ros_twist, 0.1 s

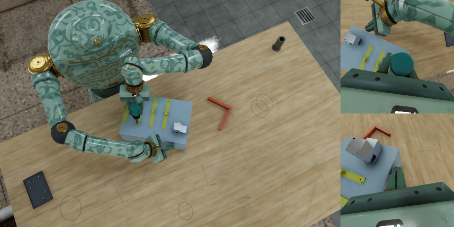R 625 122 129, 6 71 -71, 100 -9 0, 2. L 464 39 292, 41 -25 -88, -39 -92 7, 33. Base. Camera 864 8 1384, -29 13 -95, 43 90 0

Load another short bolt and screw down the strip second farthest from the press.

right_twist: {linear: {x: 0.000, y: 0.000, z: 0.000}, angular: {x: 0.00, y: 0.00, z: 0.00}}
right_gripper: {position: 0.000}
left_twist: {linear: {x: 0.004, y: -0.025, z: -0.002}, angular: {x: 0.11, y: 0.03, z: 0.03}}
left_gripper: {position: 0.001}
cmd_vel: {linear: {x: 0.000, y: 0.000}, angular: {z: 0.00}}
